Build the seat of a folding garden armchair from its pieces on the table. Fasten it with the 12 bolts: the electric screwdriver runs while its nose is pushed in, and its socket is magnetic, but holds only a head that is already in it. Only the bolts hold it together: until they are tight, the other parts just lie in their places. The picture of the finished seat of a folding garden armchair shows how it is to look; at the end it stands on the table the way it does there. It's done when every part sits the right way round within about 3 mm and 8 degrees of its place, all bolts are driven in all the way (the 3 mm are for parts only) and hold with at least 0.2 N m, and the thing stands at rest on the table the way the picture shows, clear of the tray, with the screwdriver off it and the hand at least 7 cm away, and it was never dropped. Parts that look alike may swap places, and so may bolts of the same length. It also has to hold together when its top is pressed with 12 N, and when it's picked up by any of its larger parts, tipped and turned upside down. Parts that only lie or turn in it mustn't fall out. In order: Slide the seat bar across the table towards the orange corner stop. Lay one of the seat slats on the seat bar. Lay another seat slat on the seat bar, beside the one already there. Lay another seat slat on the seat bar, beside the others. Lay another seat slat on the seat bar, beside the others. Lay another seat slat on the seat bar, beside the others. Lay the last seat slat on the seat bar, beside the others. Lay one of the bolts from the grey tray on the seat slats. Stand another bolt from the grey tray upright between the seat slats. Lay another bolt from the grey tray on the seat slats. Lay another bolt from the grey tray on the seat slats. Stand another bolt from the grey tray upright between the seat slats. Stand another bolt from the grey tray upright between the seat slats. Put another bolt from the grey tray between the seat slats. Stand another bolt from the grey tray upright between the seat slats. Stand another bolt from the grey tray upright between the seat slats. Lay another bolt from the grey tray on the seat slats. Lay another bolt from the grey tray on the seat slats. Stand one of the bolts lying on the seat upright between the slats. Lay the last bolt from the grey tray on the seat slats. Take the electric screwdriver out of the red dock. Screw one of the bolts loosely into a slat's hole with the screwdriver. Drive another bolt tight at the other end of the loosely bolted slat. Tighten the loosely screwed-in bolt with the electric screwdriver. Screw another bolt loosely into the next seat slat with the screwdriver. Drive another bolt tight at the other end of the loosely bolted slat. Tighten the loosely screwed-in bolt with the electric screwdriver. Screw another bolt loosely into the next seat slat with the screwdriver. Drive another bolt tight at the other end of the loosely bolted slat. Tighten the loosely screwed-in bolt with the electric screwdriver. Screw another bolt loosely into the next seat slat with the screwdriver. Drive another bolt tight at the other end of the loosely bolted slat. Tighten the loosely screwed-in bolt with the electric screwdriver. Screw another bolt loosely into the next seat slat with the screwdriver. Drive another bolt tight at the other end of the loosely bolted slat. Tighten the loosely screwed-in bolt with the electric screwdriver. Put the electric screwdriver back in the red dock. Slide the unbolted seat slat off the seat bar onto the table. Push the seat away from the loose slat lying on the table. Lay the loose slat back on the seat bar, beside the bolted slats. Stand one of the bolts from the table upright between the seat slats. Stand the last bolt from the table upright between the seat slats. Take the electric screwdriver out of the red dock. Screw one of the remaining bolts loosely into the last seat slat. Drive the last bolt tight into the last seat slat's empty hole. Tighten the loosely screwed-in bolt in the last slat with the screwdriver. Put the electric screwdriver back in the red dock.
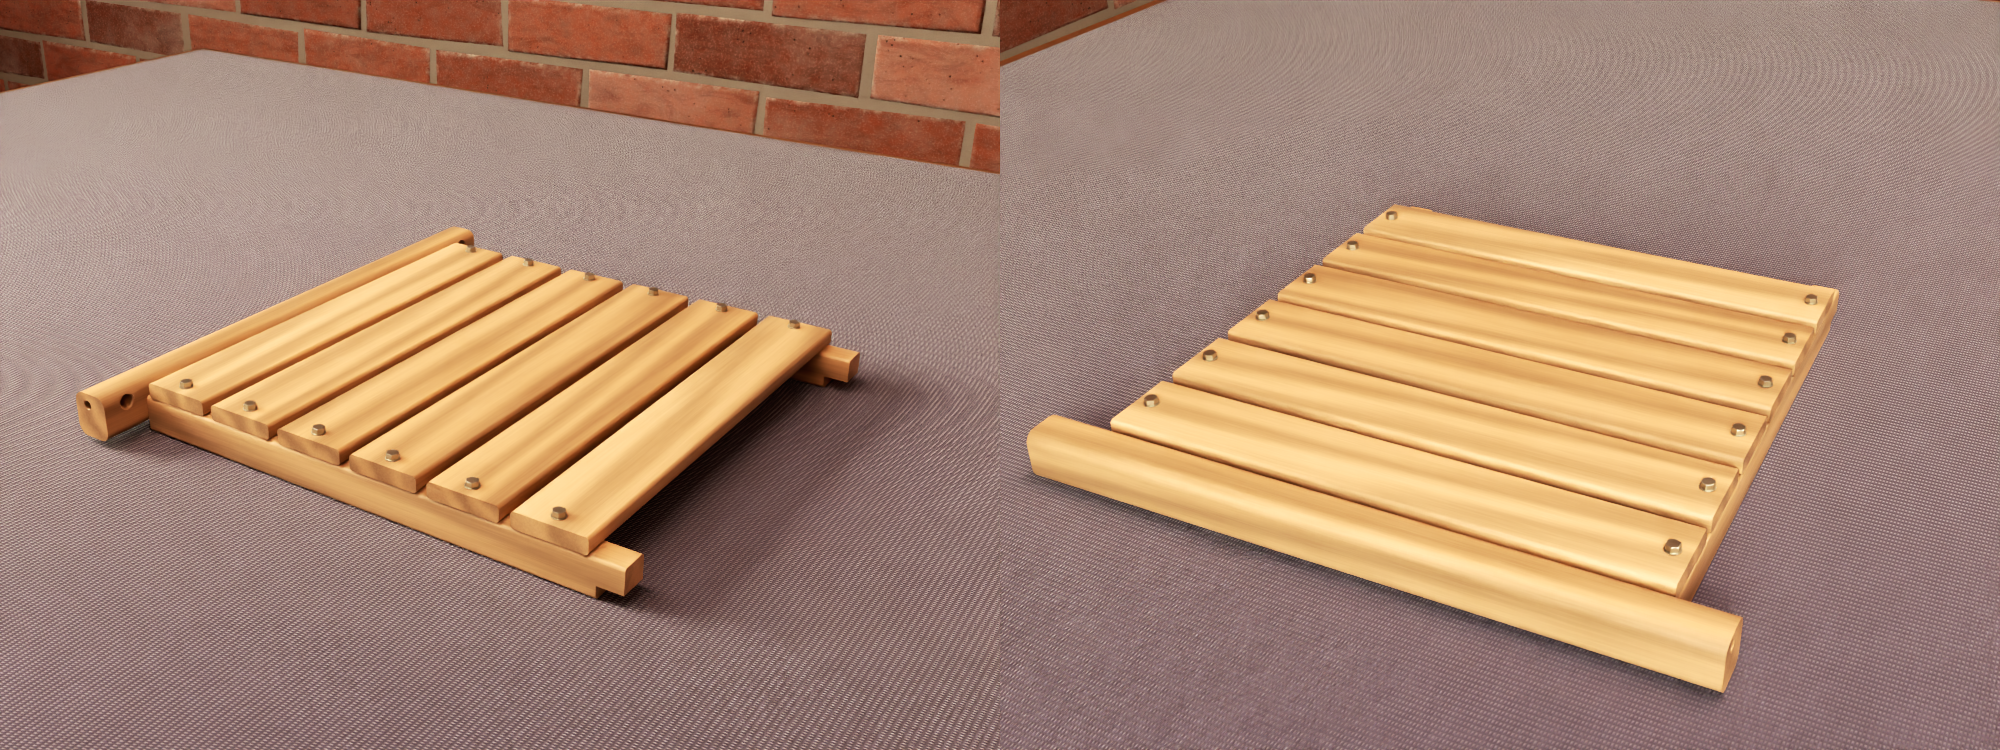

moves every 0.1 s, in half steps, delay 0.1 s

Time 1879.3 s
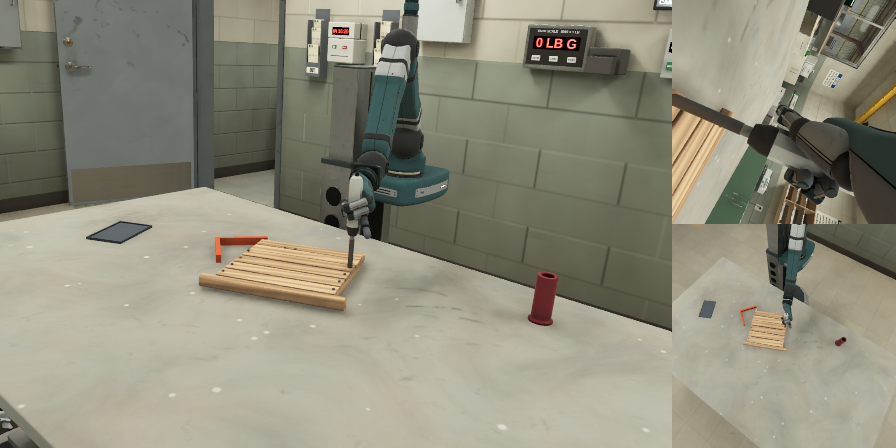C517 R509588547424534445555490417000t565596579i521532568m504534559e548500652

hold
hold
hold
hold
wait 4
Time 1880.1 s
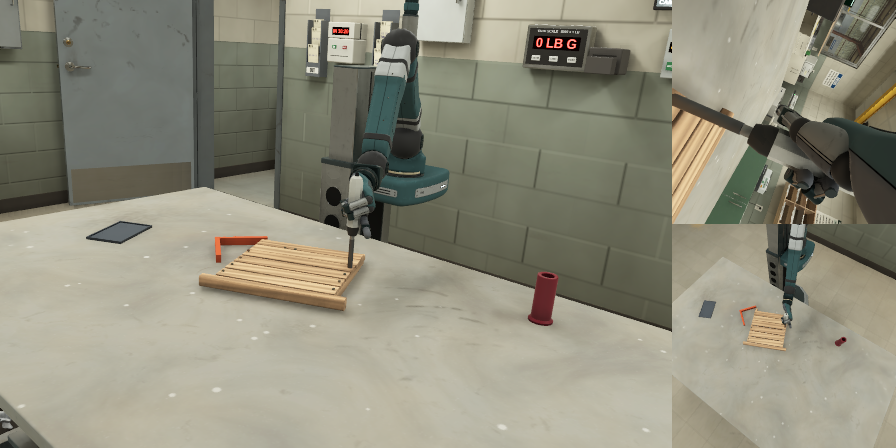C517 R509588547424534445555490417000t565596579i521532568m504534559e548500652

hold
hold
hold
hold
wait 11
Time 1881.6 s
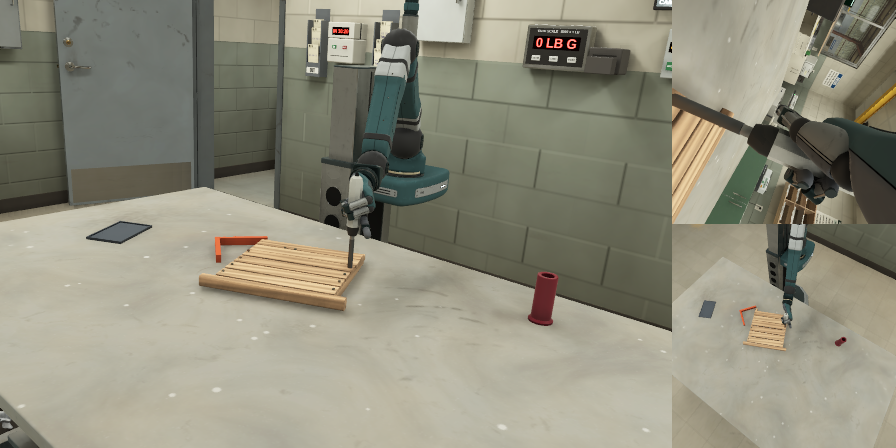C517 R509588547424534445555490417000t565596579i521532568m504534559e548500652

hold
hold
hold
hold
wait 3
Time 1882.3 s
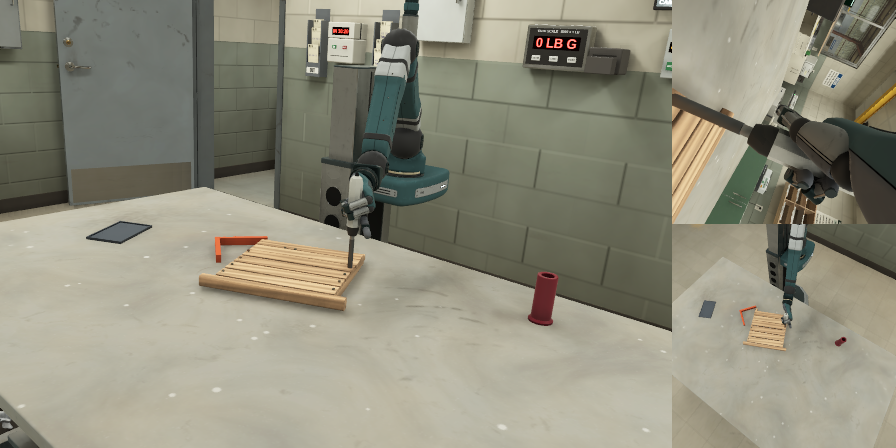C517 R509588547424534445555490417000t565596579i521532568m504534559e548500652

hold
hold
hold
hold
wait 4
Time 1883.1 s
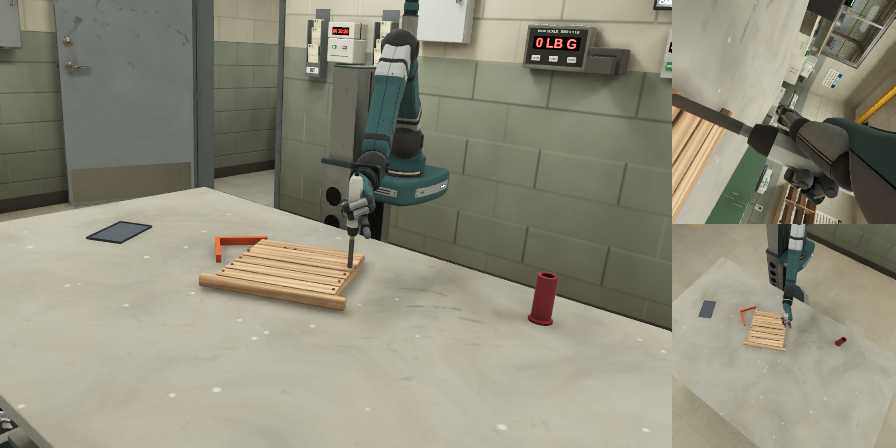C517 R509588547424534445555490417000t565596579i521532568m504534559e548500652

hold
hold
hold
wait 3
R492508502500502494500
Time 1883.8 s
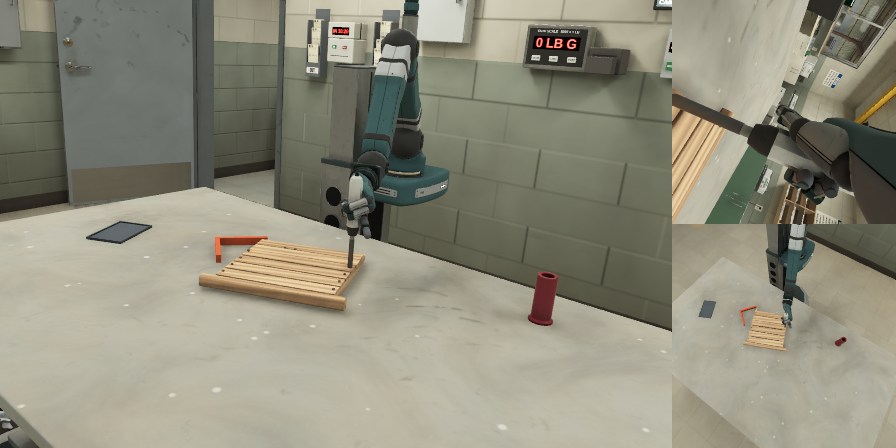C517 R509588547424534445555490417000t565596579i521532568m504534559e548500652

R478504506498508484500
R468506508498512474500
R462512508502516468500
R460518506504516466500
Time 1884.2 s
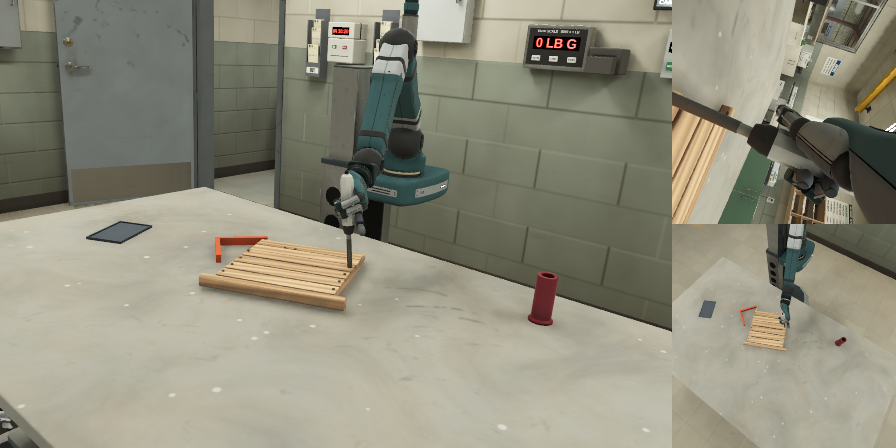C517 R505588548425544450548483414000t565596579i521532568m504534559e547500653

R460520508504518466500
R464524508506518466500
R466526508508518464500
R470528506508518466500
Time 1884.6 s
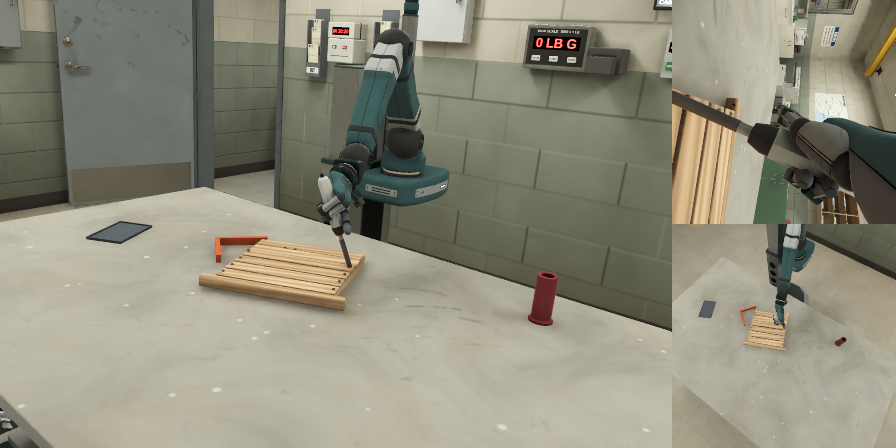C517 R497594550434565462529476407000t565596579i521532568m504534559e543501654

R470528506510518466500
R478516506508516474500
R488494504506508486500
R498472502500500502500
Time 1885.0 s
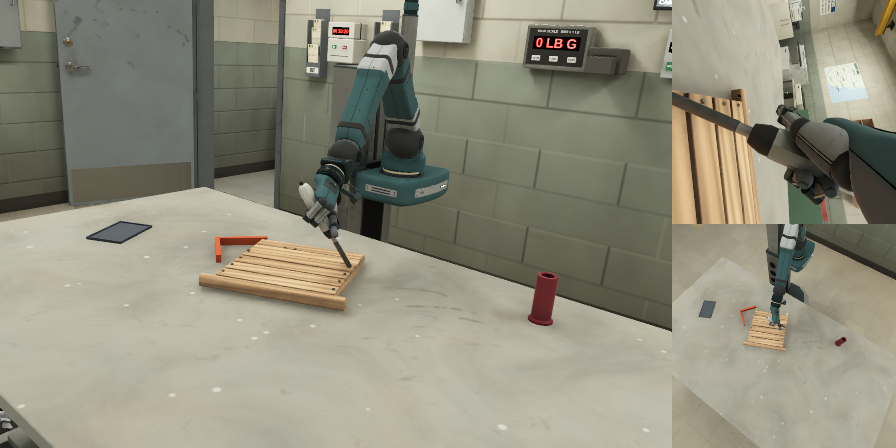C517 R493598551443577472516477404000t565596579i521532568m504534559e541502653

R504456500494492518500
R496454504492488528500
R480458510494490532500
R458466518496496528500
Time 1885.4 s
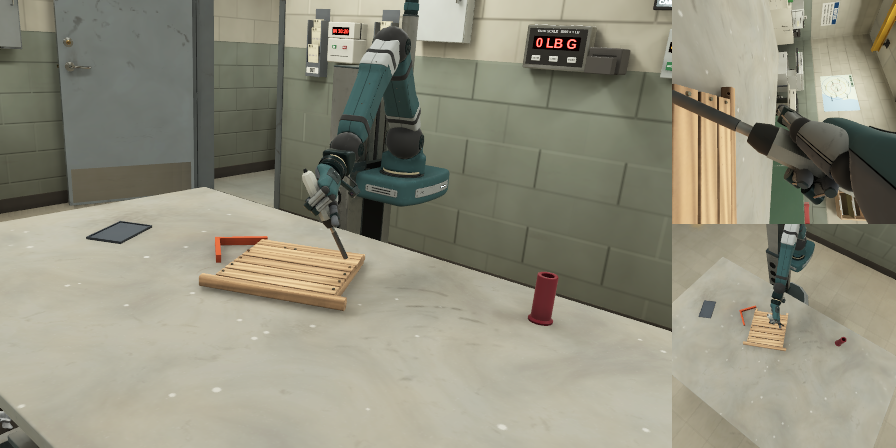C517 R492590552435568466524477406000t565596579i521532568m504534559e543499656

R436478528498504524500
R422484532500508522500
R414482534500508520500
R414480534500510520500
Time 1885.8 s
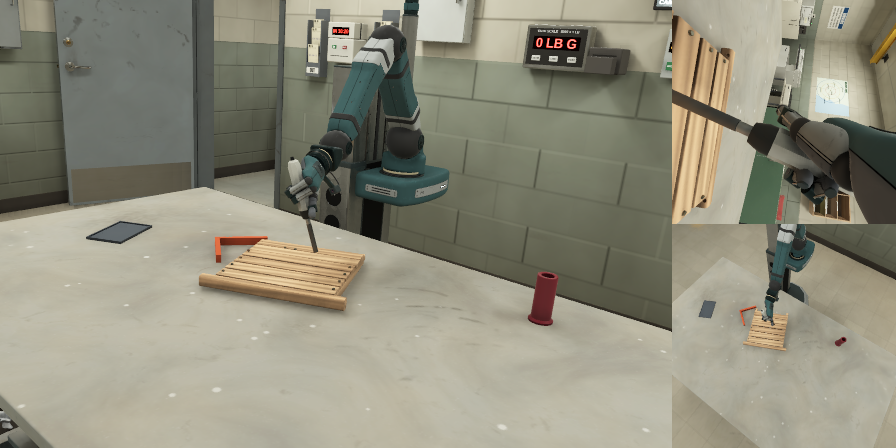C517 R478584557423555467526480406000t565596579i522532568m504534559e540498659

R414484534502510520500
R416486536502510522500
R416484538504510522500
R424488536504510518500
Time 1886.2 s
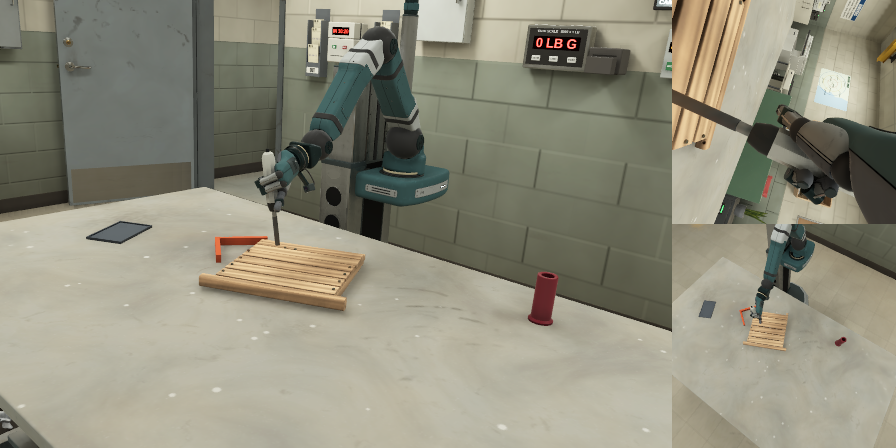C517 R460581564414542473523485404000t565596579i522532568m504534559e534500660

R438500530502508514500
R460510520502506510500
R480510508
R496508502
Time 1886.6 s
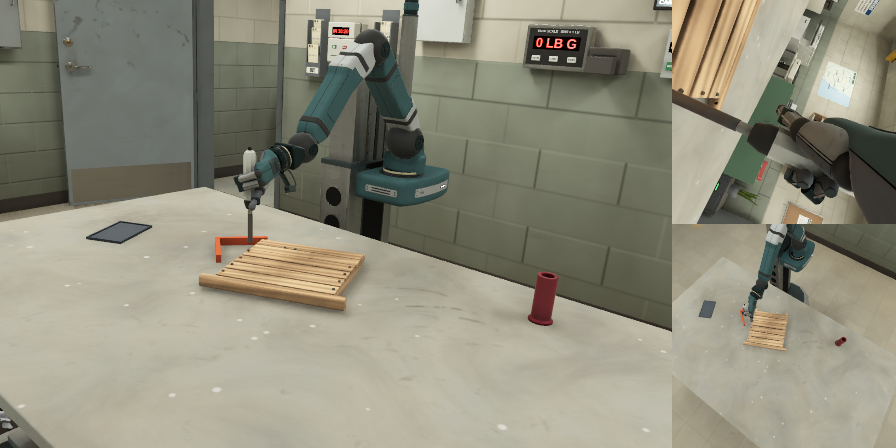C517 R449581569409534477520489403000t565596579i522532568m504534559e530502660

R500506502
R502506502
R502504500
R502504500
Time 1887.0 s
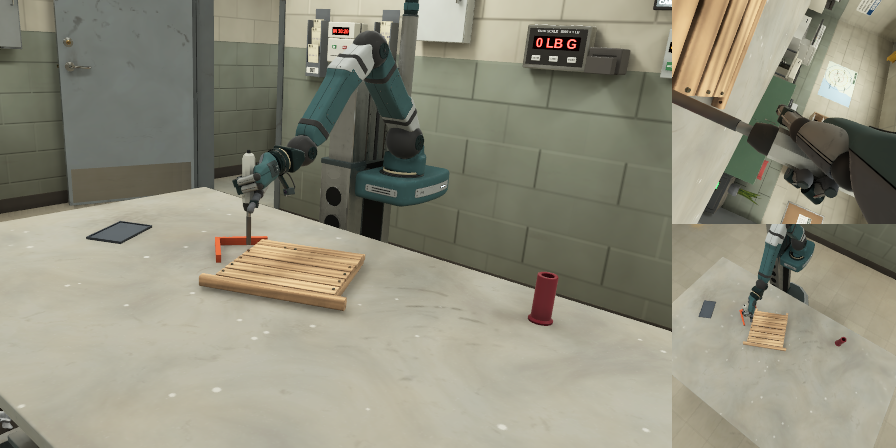C517 R449582570409534478520489403000t565596579i522532568m504534559e529503659

R502502500500500500500
hold
hold
hold
R500498500
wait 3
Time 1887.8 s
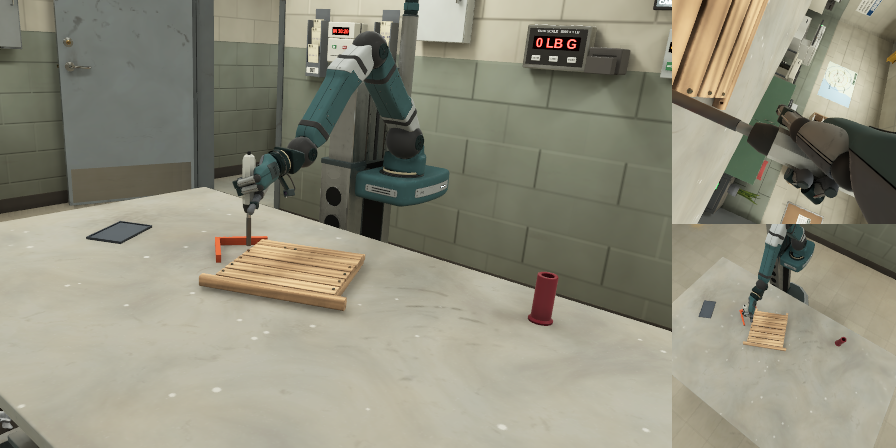C517 R449583569409534477520489403000t565596579i522532568m504534559e529503659

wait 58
R500500500
R502502498
hold
R502502500
hold
R502504502
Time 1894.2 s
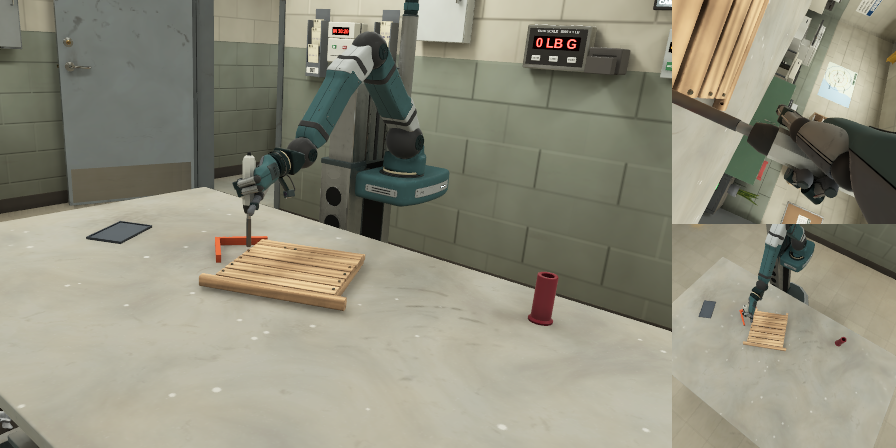C517 R449583569409534477520489403000t565596579i522532568m504534559e528503659

R502504500
R500504500
R500502500
R500502500
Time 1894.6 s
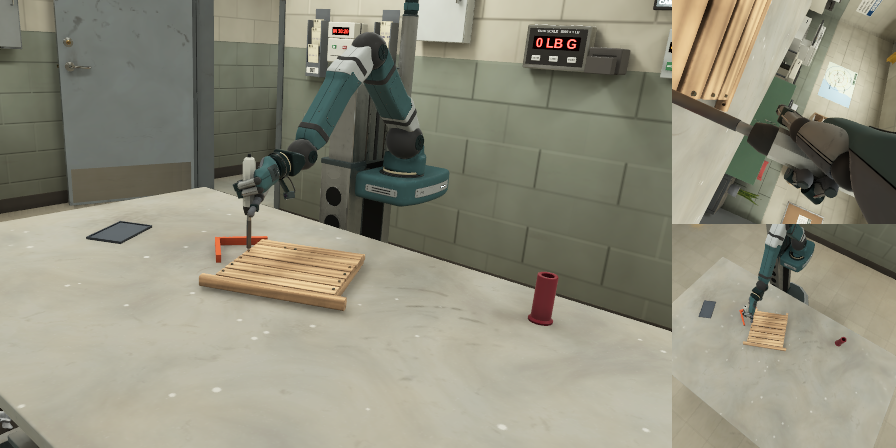C517 R449584569409534477520489403000t565596579i522532568m504534559e528504658

R502502500
hold
hold
hold
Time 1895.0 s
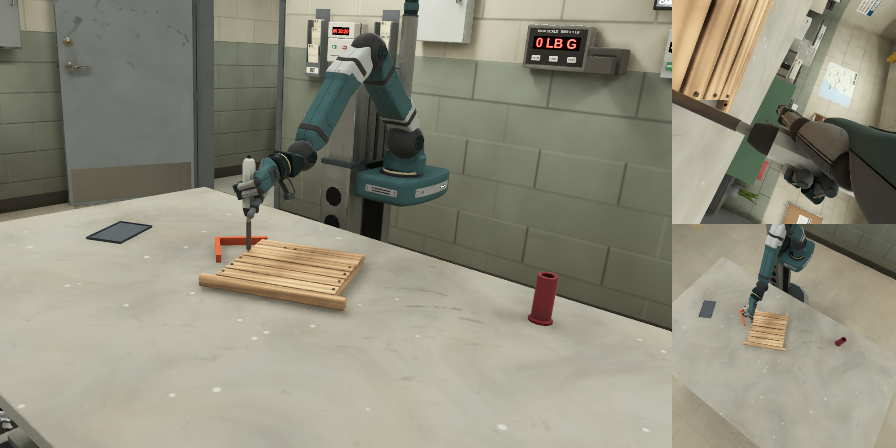C517 R449585569409534477520489403000t565596579i522532568m504534559e528504658

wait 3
R500502500
hold
R500502500
hold
hold
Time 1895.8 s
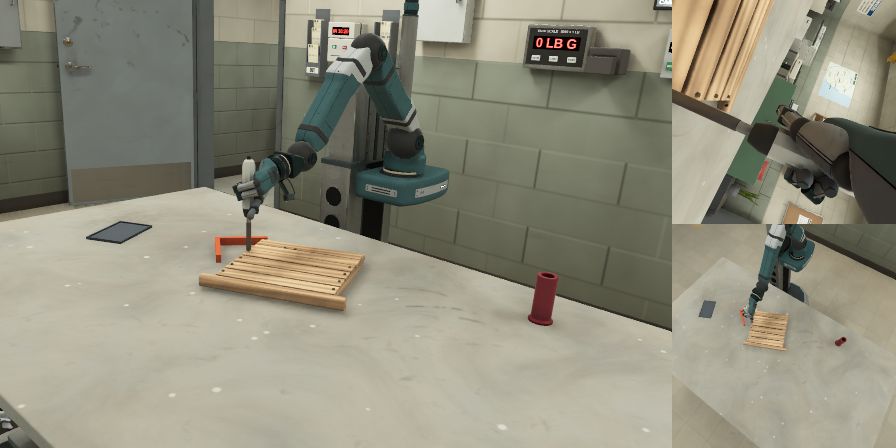C517 R449586569409534477520489403000t565596579i522532568m504534559e528504658

hold
R502498500
hold
hold
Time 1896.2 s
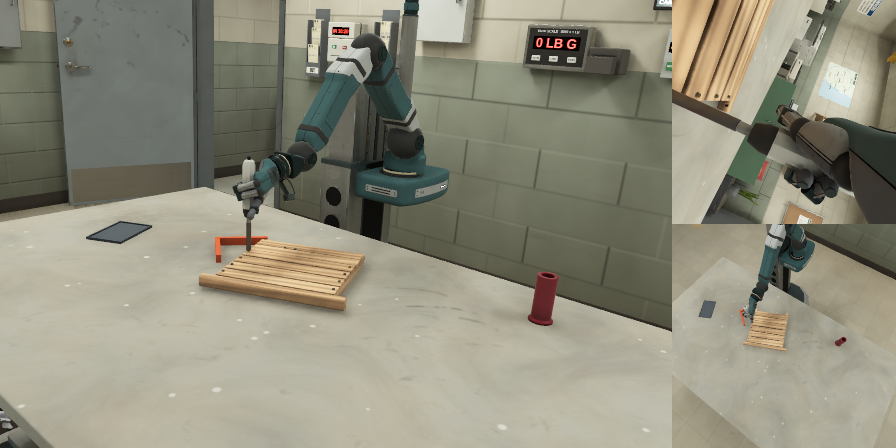C517 R449586569409534477520489403000t565596579i522532568m504534559e528504658

hold
hold
hold
hold
hold
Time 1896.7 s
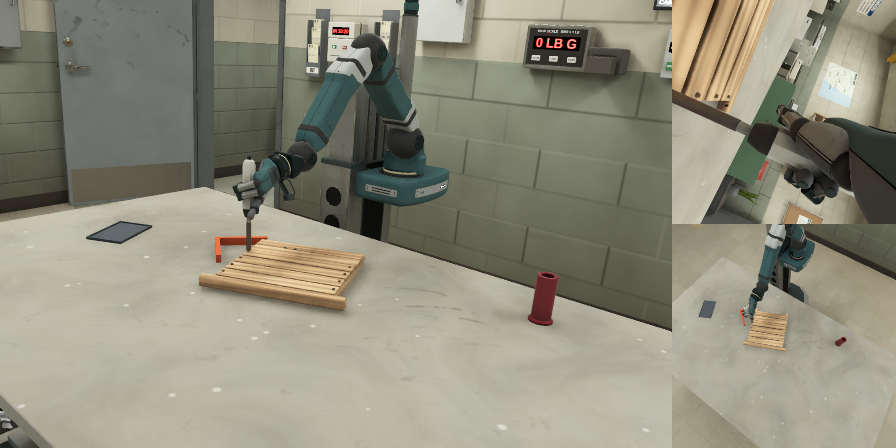C517 R449586569409534477520489403000t565596579i522532568m504534559e528504658

hold
hold
hold
hold
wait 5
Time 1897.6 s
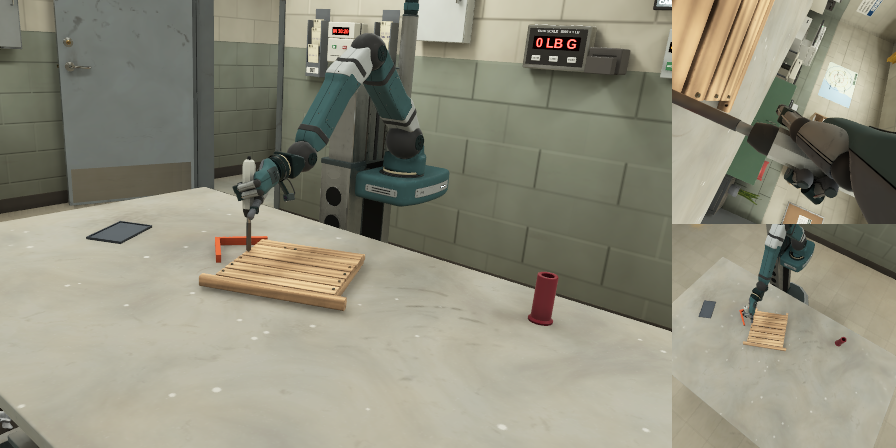C517 R449586569409534477520489403000t565596579i522532568m504534559e528504658

hold
hold
hold
hold
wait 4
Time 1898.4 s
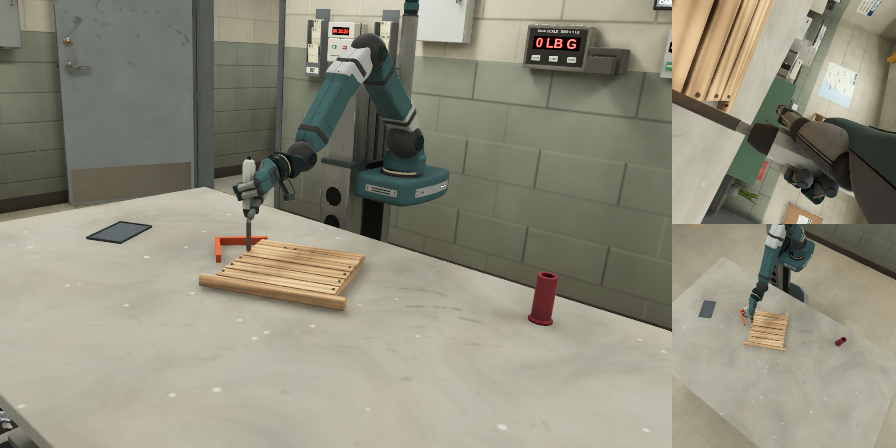C517 R449586569409534477520489403000t565596579i522532568m504534559e528504658

hold
hold
hold
hold
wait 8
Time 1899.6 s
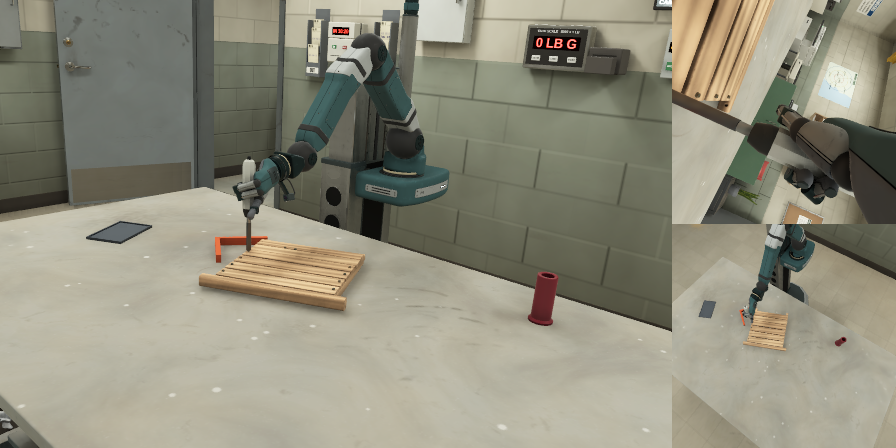C517 R449586569409534477520489403000t565596579i522532568m504534559e528504658

hold
hold
hold
hold
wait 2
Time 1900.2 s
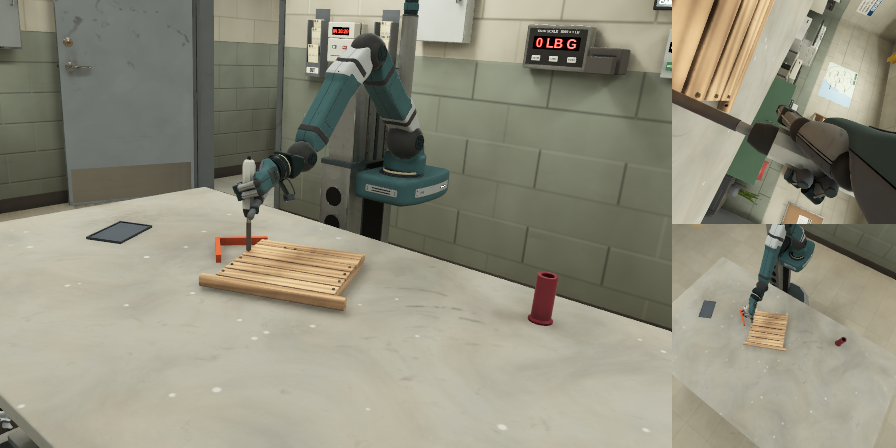C517 R449586569409534477520489403000t565596579i522532568m504534559e528504658

hold
hold
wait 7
R500502500
R500506500
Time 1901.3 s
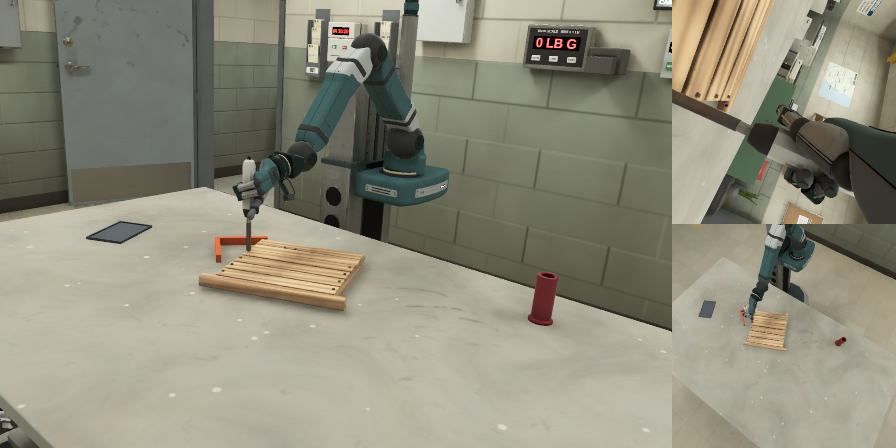C517 R449586569409534477520489403000t565596579i522532568m504534559e528504658

R502506500
R502508500
R500510500
hold
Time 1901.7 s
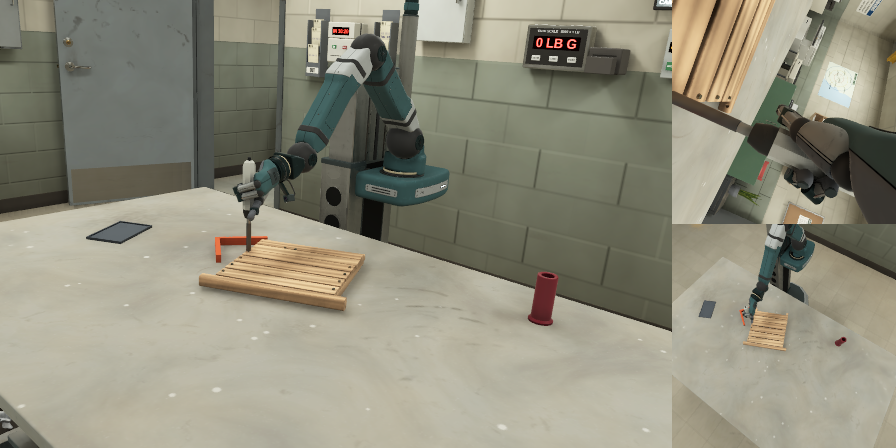C517 R449586569409534477520488403000t565596579i521532568m504534559e527505657

R500508502
R500510502
hold
R500510500
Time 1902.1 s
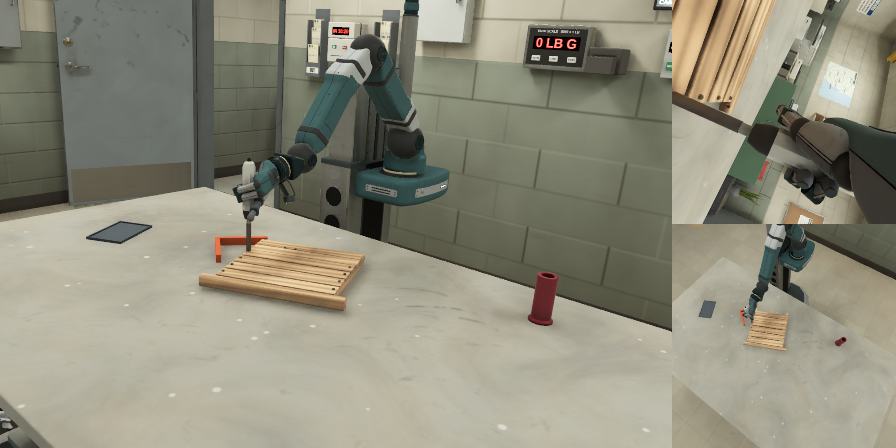C517 R449587569409534477520488403000t565596579i521532568m504534559e527505657

R500510500500500500500
hold
R500510502
hold
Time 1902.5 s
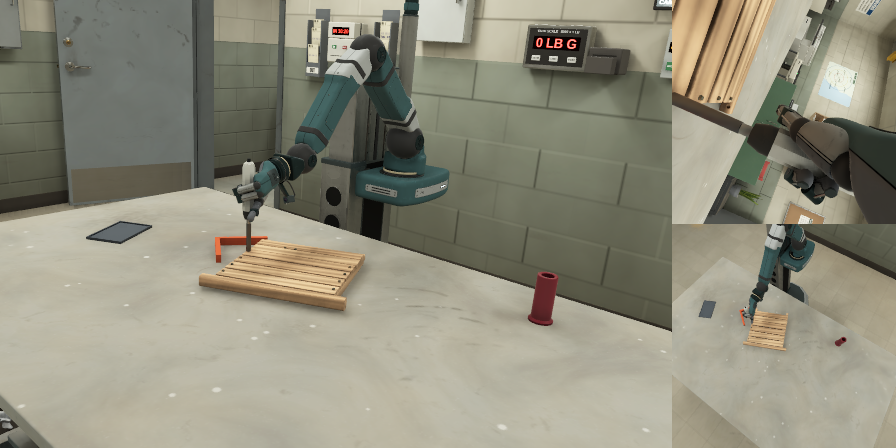C517 R449587569409535477520488403000t565596579i521532568m504534559e527505657

R500510502
hold
R500512502
hold
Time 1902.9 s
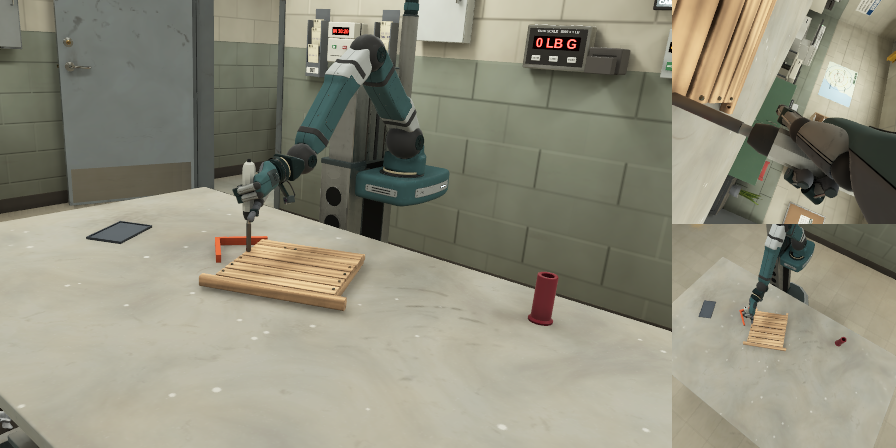C517 R449587569409535477520488403000t565596579i521532568m504534559e527505657

R500510500
hold
R500510502
hold
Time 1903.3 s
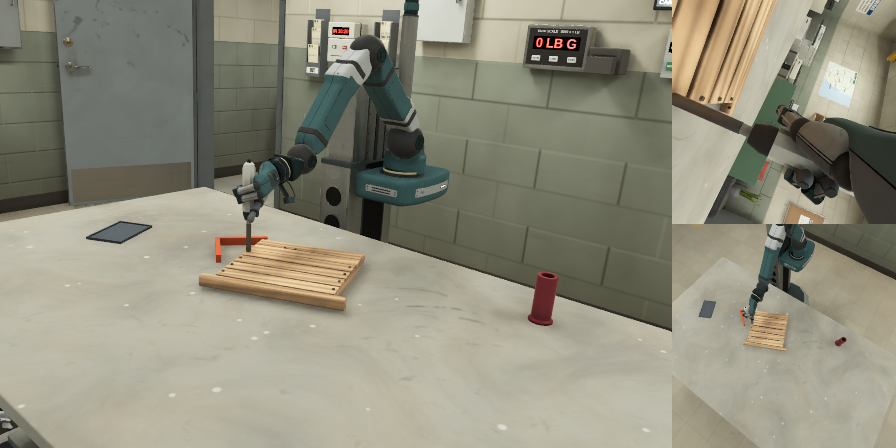C517 R449587569409535477520488403000t565596579i521532568m504534559e527505657

R500512502
hold
hold
hold
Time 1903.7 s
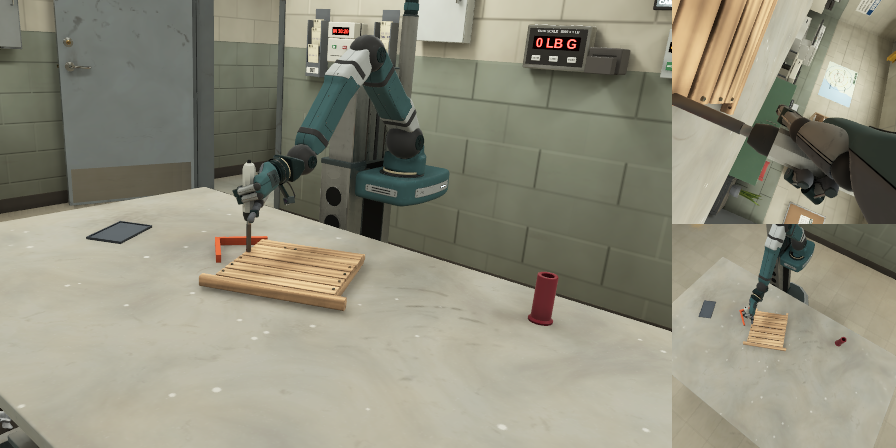C517 R449588569409535477520488403000t565596579i521532568m504534559e527505657

hold
R500512502
hold
hold
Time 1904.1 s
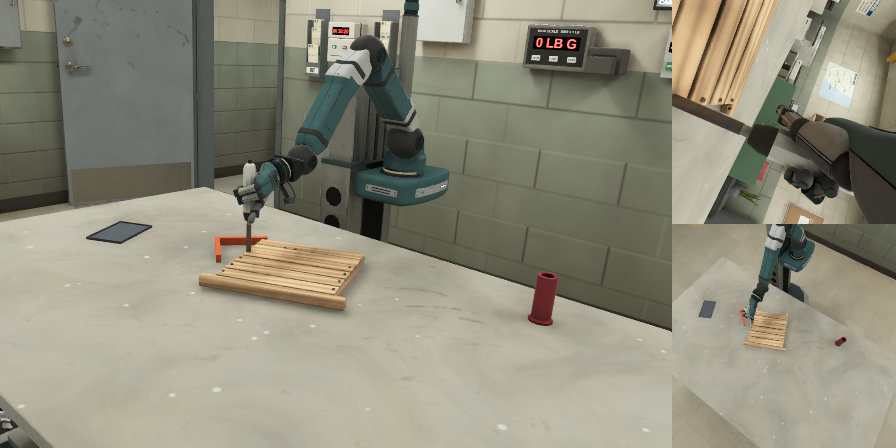C517 R449588569409534477520488403000t565595579i521532568m504534559e527505657

hold
hold
hold
hold
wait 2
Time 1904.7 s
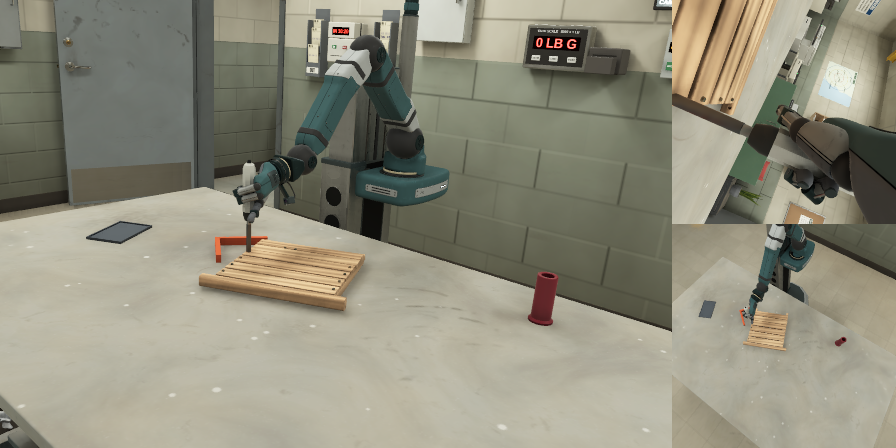C517 R449588569409535477520488403000t565596579i521532568m504534559e527505657

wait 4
R500512500
hold
hold
hold
R500514502
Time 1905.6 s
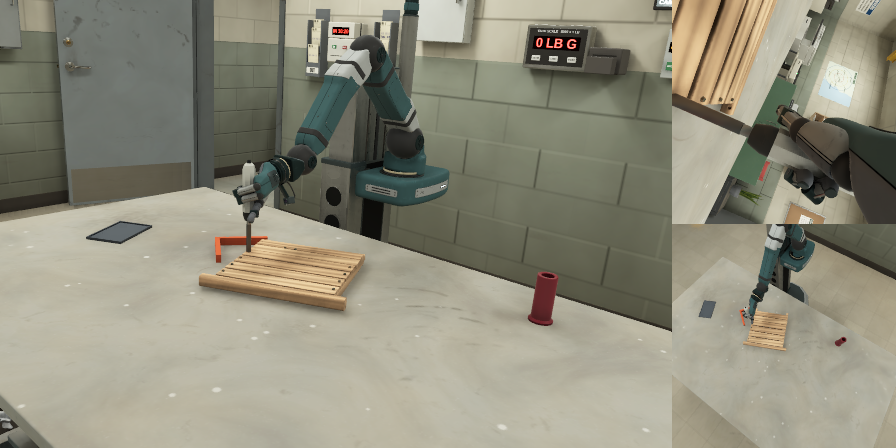C517 R449588569409535477520488403000t565596579i521532568m504534559e527505657

hold
hold
hold
hold
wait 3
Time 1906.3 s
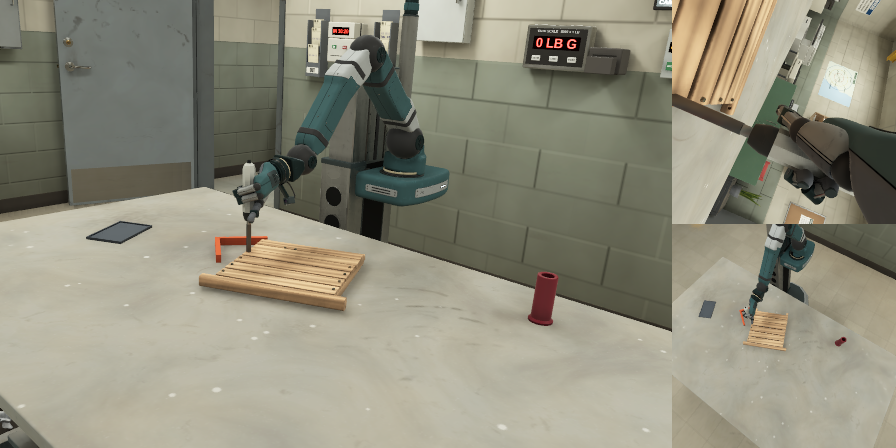C517 R449588569409535477520488403000t565596579i521532568m504534559e527505657

hold
hold
hold
hold
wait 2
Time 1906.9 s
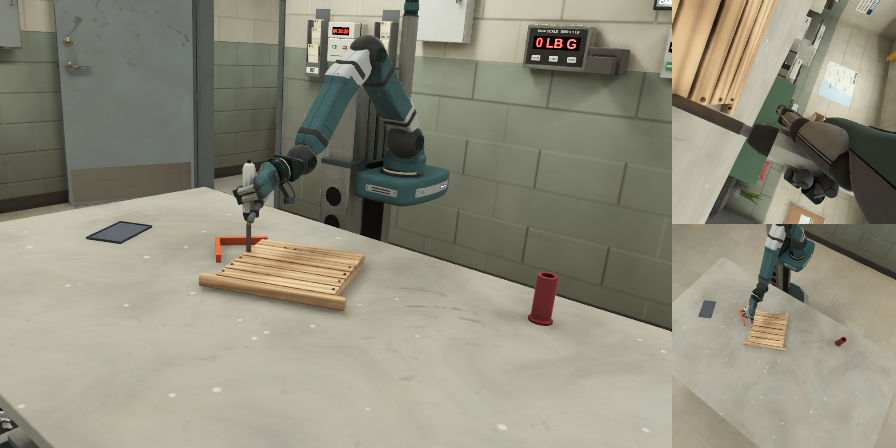C517 R449588569409535477520488403000t565596579i521532568m504534559e527505657

hold
hold
hold
hold
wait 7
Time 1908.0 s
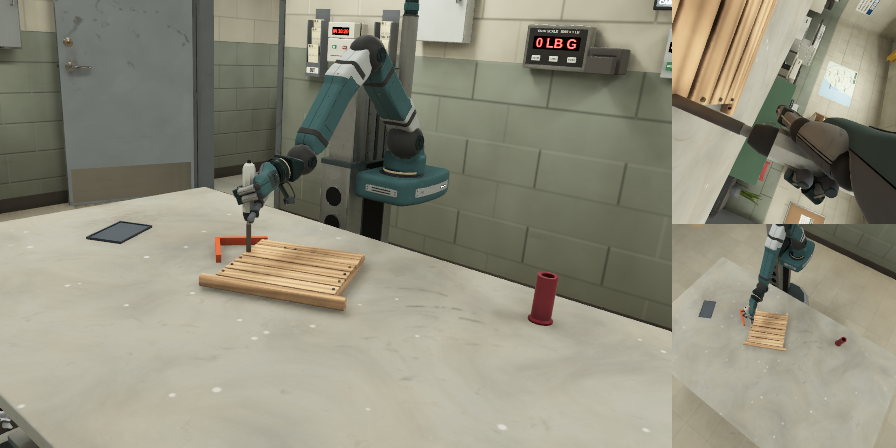C517 R449588569409535477520488403000t565596579i521532568m504534559e527505657

hold
hold
hold
hold
hold
